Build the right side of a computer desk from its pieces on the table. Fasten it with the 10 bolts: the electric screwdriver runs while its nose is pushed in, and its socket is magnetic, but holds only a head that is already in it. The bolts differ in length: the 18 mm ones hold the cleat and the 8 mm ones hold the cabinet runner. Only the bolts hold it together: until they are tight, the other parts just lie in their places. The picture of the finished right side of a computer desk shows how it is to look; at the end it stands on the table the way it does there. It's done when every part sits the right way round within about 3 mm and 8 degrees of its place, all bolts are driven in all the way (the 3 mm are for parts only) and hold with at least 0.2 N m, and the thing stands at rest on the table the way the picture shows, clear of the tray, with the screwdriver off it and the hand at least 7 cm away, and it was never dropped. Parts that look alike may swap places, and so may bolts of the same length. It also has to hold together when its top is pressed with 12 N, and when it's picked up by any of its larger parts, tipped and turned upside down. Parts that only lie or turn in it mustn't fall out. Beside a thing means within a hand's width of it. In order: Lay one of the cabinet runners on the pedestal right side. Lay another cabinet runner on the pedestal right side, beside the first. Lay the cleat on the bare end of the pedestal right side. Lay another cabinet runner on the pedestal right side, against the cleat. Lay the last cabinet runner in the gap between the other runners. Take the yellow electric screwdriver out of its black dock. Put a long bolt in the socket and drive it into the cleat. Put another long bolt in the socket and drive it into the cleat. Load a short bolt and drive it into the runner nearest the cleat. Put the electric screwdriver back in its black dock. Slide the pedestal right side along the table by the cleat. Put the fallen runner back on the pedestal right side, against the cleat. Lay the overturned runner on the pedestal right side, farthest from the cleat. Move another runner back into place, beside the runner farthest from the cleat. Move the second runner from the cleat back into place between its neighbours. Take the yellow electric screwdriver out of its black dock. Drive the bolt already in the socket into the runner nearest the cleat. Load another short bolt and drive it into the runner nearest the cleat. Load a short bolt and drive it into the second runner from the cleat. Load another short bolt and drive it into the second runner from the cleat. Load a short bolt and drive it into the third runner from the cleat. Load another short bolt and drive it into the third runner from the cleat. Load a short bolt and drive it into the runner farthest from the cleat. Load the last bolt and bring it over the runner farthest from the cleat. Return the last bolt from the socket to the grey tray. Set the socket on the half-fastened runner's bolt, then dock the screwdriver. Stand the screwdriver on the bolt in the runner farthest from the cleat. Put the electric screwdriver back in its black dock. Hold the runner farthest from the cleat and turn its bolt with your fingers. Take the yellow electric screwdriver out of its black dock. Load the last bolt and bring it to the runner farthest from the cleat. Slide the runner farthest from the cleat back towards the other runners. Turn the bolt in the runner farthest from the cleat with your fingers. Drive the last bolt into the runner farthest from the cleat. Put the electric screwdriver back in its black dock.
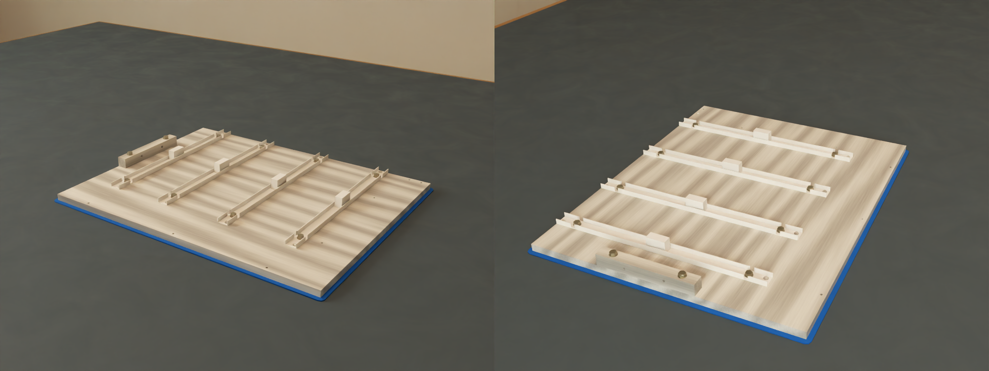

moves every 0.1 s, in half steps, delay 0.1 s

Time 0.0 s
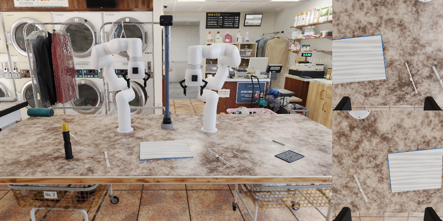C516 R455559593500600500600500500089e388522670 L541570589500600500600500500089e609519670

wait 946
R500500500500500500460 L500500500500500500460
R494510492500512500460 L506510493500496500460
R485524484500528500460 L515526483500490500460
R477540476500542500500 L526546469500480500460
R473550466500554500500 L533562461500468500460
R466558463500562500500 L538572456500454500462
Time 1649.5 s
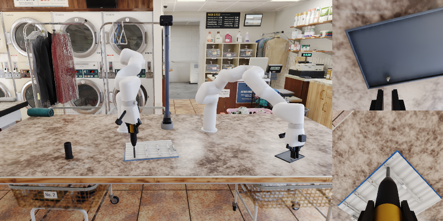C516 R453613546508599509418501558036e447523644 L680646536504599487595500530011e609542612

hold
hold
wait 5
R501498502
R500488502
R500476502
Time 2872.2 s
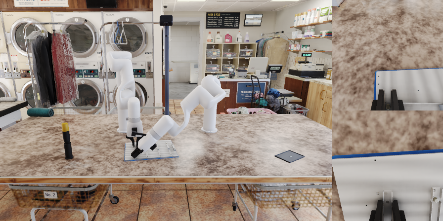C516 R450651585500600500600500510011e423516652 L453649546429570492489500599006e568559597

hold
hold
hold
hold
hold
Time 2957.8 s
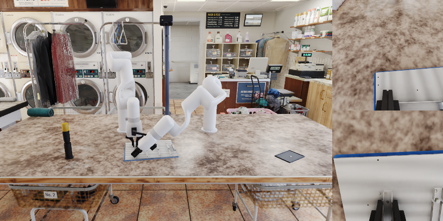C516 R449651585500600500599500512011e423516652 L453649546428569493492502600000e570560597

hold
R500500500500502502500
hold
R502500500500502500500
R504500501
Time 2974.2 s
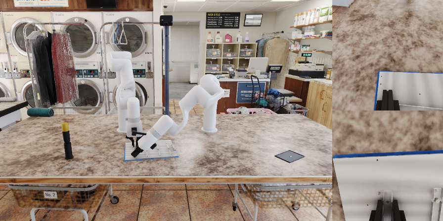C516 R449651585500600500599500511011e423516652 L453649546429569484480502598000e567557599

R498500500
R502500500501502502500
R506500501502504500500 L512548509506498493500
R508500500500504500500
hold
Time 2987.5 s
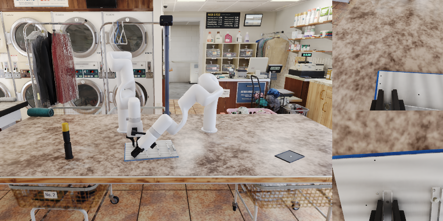C516 R450651585499600500600501509011e423516652 L453648547431571485478500598010e565555600

hold
hold
hold
hold
hold
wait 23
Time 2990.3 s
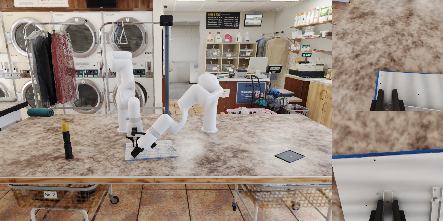C516 R450651585499600500600501509011e423516652 L453648547431571485478500598010e565555600

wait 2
L500500500500502500490
L500500500500512500500
L500498498500522500500
L503498497500526500500
L500498500500526500500
L500500500500526500500
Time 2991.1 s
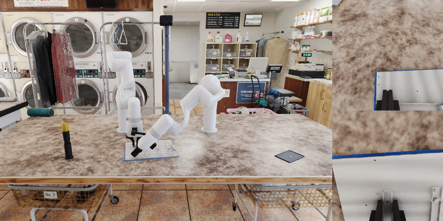C516 R450651585499600500600501509011e423516652 L453648547430571495494500600000e569559597

L500500500502522500500
L502502499502512500500
hold
hold
hold
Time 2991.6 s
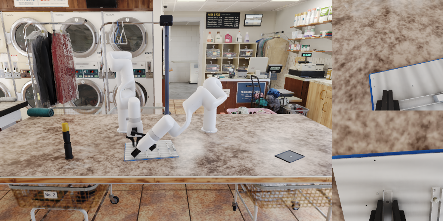C516 R450651585499600500600501509011e423516652 L453648547430571505507500600000e571562595

hold
L500502500
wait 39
L500502500
L500504500
L500506500
hold
L500508500
L502512500
L504516501
L504520501
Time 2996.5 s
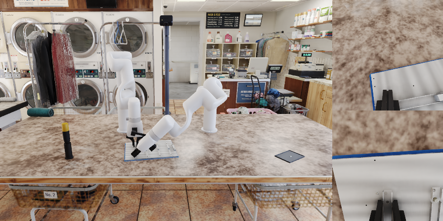C516 R450651585499600500600501509011e424516652 L453649547429571505507500600000e571562595

L505526503
L507530504
L507534504
L509540504
L509544504
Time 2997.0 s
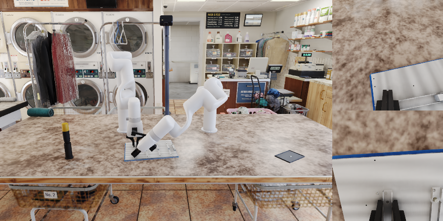C516 R450651585499600500600501509011e424516652 L453649547428570504507501600000e572563595

L511548507
L513554507
L513558507
hold
hold
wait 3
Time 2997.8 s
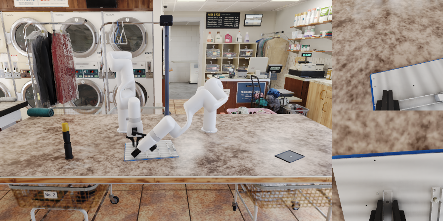C516 R450651585499600500600501509011e424516652 L453649547428569504507502600000e573563595

hold
hold
hold
hold
hold
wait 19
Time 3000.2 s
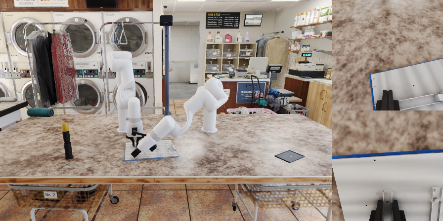C516 R450651585499600500600501509011e424516652 L453649547428569504507502600000e573563595

hold
hold
hold
hold
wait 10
L513558507504498493500
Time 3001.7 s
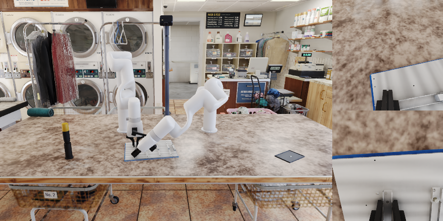C516 R450651585499600500600501509011e424516652 L453649547428569504507502600000e573563595

L513558507504496493500
hold
hold
hold
hold
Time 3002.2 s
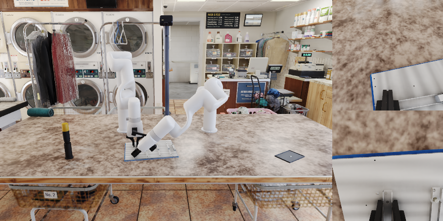C516 R450651585499600500600501509011e424516652 L453649547428569503506502600000e573563595

hold
hold
hold
hold
hold
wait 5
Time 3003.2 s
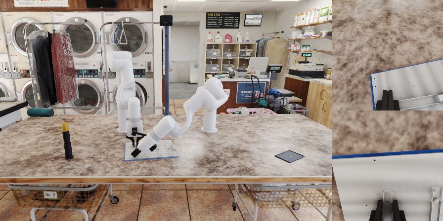C516 R450651585499600500600501509011e424516652 L453649547428569503506502600000e573563595

R502500500
R500500500
hold
R498500500500498498500
hold
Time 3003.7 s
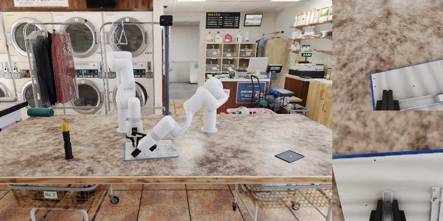C516 R450651585499600500600501509011e424516652 L453649547428569503506502600000e573563595

R496500499
R496500499
R496500499
R494500499500498500500
hold
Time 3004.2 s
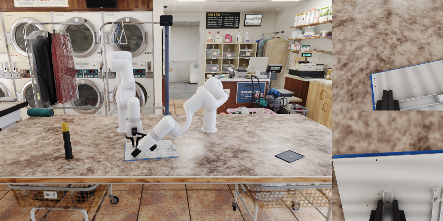C516 R449651585500600500599500511011e423516652 L453649547428569502505502600000e573563595

R494500499
hold
R492500498500498502500 L515558508
hold
R490500498
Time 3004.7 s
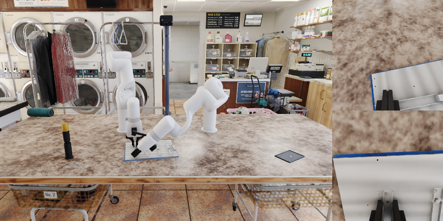C516 R449651585500600500599500512011e423516652 L453649547428569502505502600000e573563595

R490500498
R490500498500498502500
R490500498
hold
hold
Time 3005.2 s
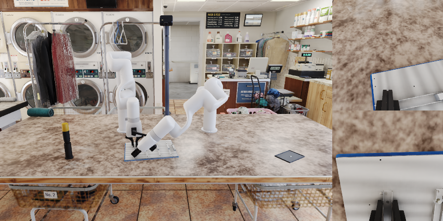C516 R448651585500600500599500513011e423516652 L453649547428569502505502600000e573563595

hold
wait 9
R492500498
R490500498
R490500498501498502500
R490500498
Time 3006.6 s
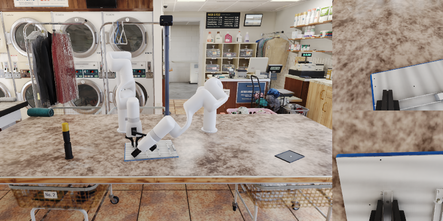C516 R448651585500600500599500513011e423516652 L453649547428569502505502600000e573563595

R490500498
R488500497
hold
hold
hold
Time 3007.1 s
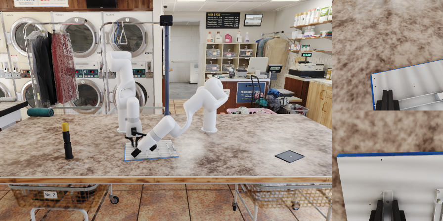C516 R448651585500600500599500514011e423516652 L453649547428569502505502600000e573563595

hold
hold
hold
hold
hold
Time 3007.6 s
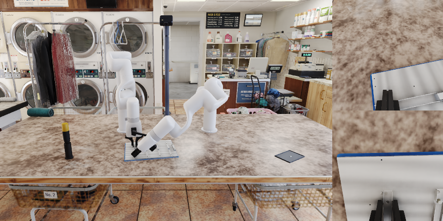C516 R448651585500600500599500514011e423516652 L453649547428569502505502600000e573563595

hold
hold
hold
hold
hold
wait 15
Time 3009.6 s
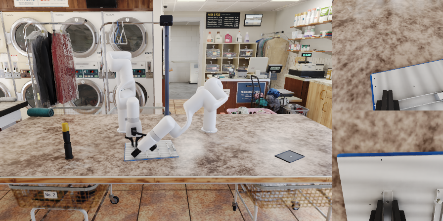C516 R448651585500600500599500514011e423516652 L453649547428569502505502600000e573563595

hold
hold
hold
hold
hold
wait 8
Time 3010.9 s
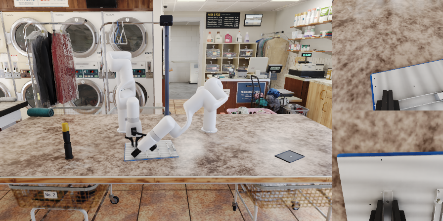C516 R448651585500600500599500514011e423516652 L453649547428569502505502600000e573563595

hold
hold
hold
hold
hold
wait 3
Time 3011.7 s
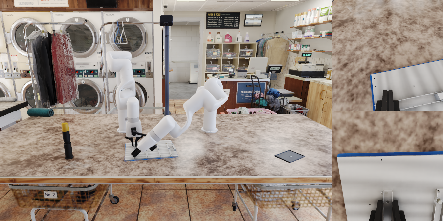C516 R448651585500600500599500514011e423516652 L453649547428569502505502600000e573563595

hold
hold
hold
hold
R490500498500500502500
R492500498
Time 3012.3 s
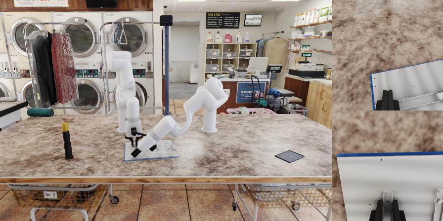C516 R448651585500600500599500514011e423516652 L453649547428569502505502600000e573563595

hold
R494500499500502502500
hold
R496500499
R498500500
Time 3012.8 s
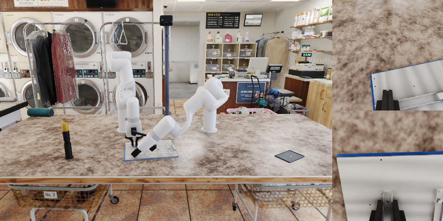C516 R448651585500600500599500513011e423516652 L453649547428569502505502600000e573563595

hold
R500500500500502502500
hold
R502500500502502500500
hold
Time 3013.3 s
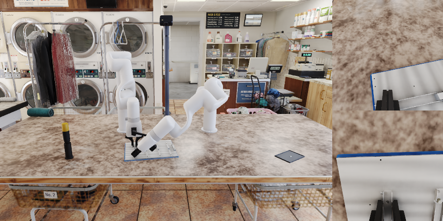C516 R448651585500600500599501512011e423516652 L453649547428569502505502600000e573563595

R504500499500502500500
R504500501500504500500
R504500501
R504500501
R504502501
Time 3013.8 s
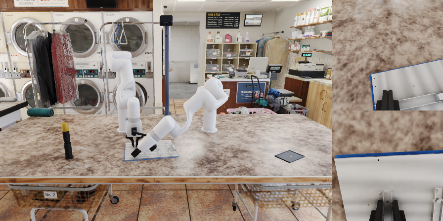C516 R449651585499600500599501511011e423516652 L453649547428569503505502600000e573563595

R506502501500502500500
hold
R506500501
R508500502500502498500
hold
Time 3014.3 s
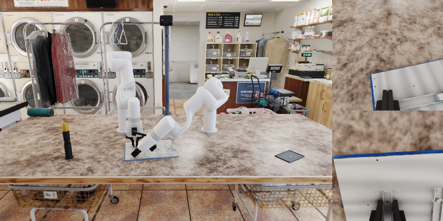C516 R449651585499600500599501510011e423516652 L453649547428569503505502600000e573563595

R510500501500504498500
hold
R510500501
hold
hold
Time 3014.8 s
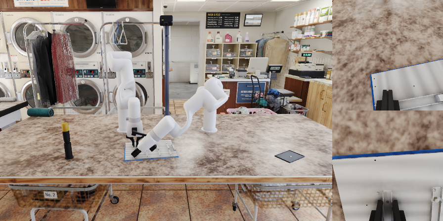C516 R449651585499600500600501509011e424516652 L453649547428569503505502600000e573563595

hold
hold
hold
hold
R508500502
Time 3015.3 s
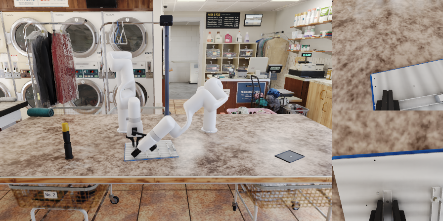C516 R449651585499600500600501509011e424516652 L453649547428569503505502600000e573563595

hold
hold
hold
hold
hold
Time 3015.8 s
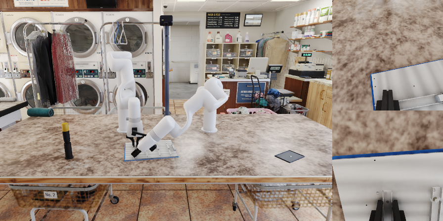C516 R450651585499600500600501509011e424516652 L453649547428569503505502600000e573563595

hold
R510500502
R510500502500502498500
hold
R510500502500502498500
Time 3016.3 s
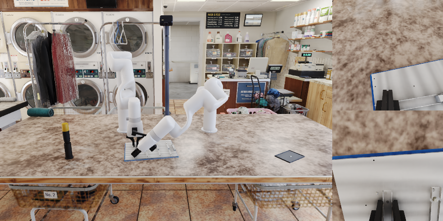C516 R450651585499600500600501508011e424516652 L453649547428569503505502600000e573563595

hold
R510500502
hold
hold
hold
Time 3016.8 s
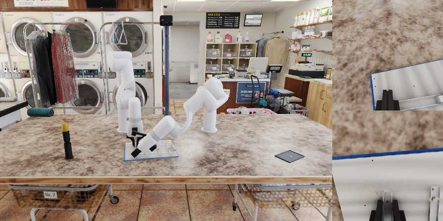C516 R450651585499600500600501508011e424516652 L453649547428569503505502600000e573563595

hold
hold
hold
hold
hold
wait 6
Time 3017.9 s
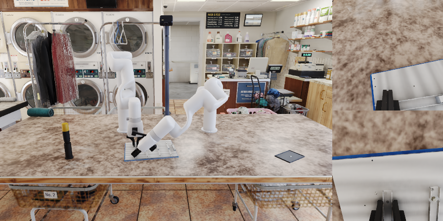C516 R450651585499600500600501508011e424516652 L453649547428569503505502600000e573563595

hold
hold
hold
hold
hold
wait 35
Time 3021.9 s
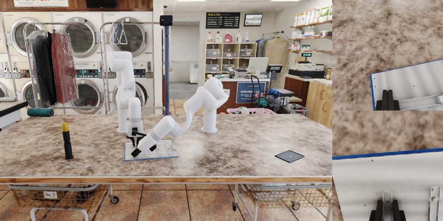C516 R450651585499600500600501508011e424516652 L453649547428569503505502600000e573563595

hold
hold
hold
hold
hold
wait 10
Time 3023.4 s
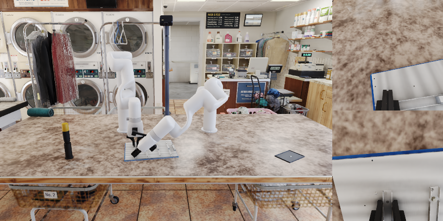C516 R450651585499600500600501508011e424516652 L453649547428569503505502600000e573563595

hold
hold
hold
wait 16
L514558510
L516558510
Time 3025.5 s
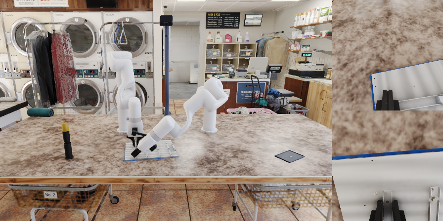C516 R450651585499600500600501508011e424516652 L453649547428569503505502600000e573563595

R508500502 L515558512
hold
hold
hold
hold
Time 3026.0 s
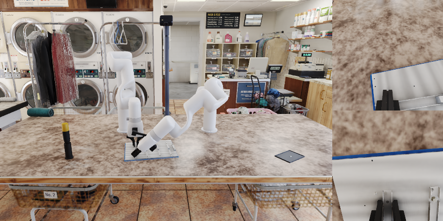C516 R450651585499600500600501508011e424516652 L453649547427569502505502600000e573563595

hold
hold
hold
hold
hold
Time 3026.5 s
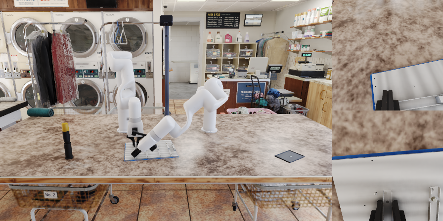C516 R450651585499600500600501508011e424516652 L453649547427569502505502600000e573563595

hold
hold
hold
hold
hold
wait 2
